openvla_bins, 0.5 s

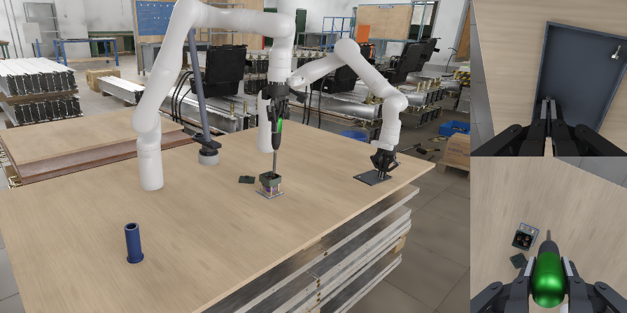R 141 -108 1115, 0 93 38, -50 33 -80, 32. L 643 74 1448, 1 92 39, -68 -28 67, 2. Camera 645, 1 -92 -38

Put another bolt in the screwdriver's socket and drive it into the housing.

128 128 128 128 128 128 68 95 115 106 116 123 150 0
